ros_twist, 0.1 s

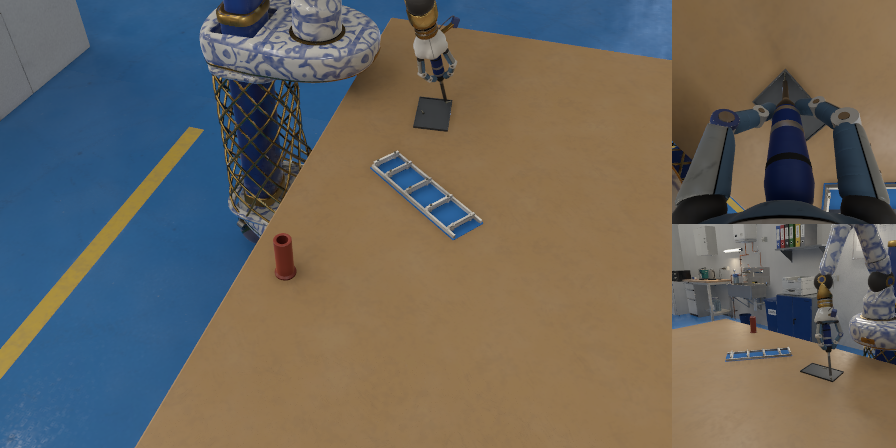R 418 -28 117, 21 28 -94, 42 -89 -17, 21, tips 0 -18 146, 21 10 146, -10 9 145. Base. Camera 664 -1550 1056, -24 67 -71, 94 33 -1

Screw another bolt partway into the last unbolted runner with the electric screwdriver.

twist: {linear: {x: -0.064, y: -0.082, z: -0.062}, angular: {x: 0.78, y: -0.57, z: -0.05}}
gripper: {position: 0.020}
thumb: {thumb_x: 0.005, thumb_y: -0.005, thumb_z: 0.009}
index: {index_x: 0.000, index_y: 0.000, index_z: 0.000}
middle: {middle_x: 0.000, middle_y: 0.000, middle_z: 0.000}
cmd_vel: {linear: {x: 0.000, y: 0.000}, angular: {z: 0.00}}
